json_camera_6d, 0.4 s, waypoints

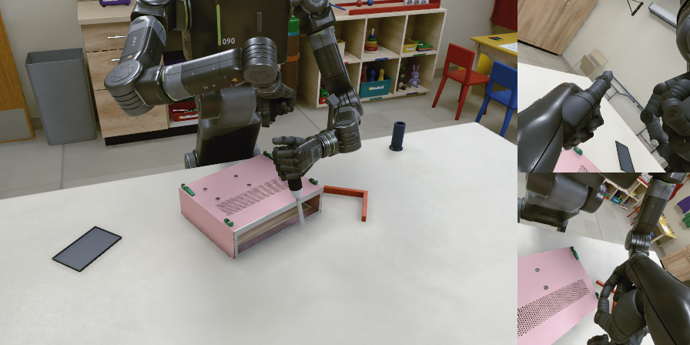R 26 -112 1107, 3 84 54, 32 -52 80, 0, tips 18 39 106, 19 51 108, 6 43 70, -10 41 62, -22 40 57. L 11 -41 1080, -98 9 16, 10 -43 89, 0, tips 65 -96 80, 22 -37 72, 5 -30 63, -11 -30 65, -29 -45 76. Base. Camera 792, 0 -85 -52
{"right": {"position": [0.026, -0.112, 1.107], "rotation": [-0.948, -0.148, 0.280, 0.316, -0.517, 0.795], "gripper": 0.000, "thumb": [0.018, 0.039, 0.106], "index": [0.019, 0.051, 0.108], "middle": [0.006, 0.043, 0.070], "ring": [-0.010, 0.041, 0.062], "little": [-0.022, 0.040, 0.057]}, "left": {"position": [0.011, -0.041, 1.080], "rotation": [-0.144, -0.897, -0.419, 0.105, -0.435, 0.894], "gripper": 0.000, "thumb": [0.065, -0.096, 0.080], "index": [0.022, -0.037, 0.072], "middle": [0.005, -0.030, 0.063], "ring": [-0.011, -0.030, 0.065], "little": [-0.029, -0.045, 0.076]}, "base": [0.000, 0.000, 0.000]}

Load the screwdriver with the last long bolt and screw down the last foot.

{"right": {"position": [0.026, -0.113, 1.108], "rotation": [-0.948, -0.150, 0.281, 0.317, -0.517, 0.795], "gripper": 0.000, "thumb": [0.017, 0.039, 0.106], "index": [0.019, 0.050, 0.107], "middle": [0.006, 0.043, 0.069], "ring": [-0.010, 0.041, 0.061], "little": [-0.021, 0.040, 0.057]}, "left": {"position": [0.024, -0.035, 1.072], "rotation": [-0.116, -0.872, -0.476, 0.053, -0.484, 0.873], "gripper": 0.000, "thumb": [0.064, -0.096, 0.080], "index": [0.022, -0.039, 0.069], "middle": [0.005, -0.034, 0.060], "ring": [-0.012, -0.032, 0.062], "little": [-0.029, -0.045, 0.075]}, "base": [0.000, 0.000, 0.000]}
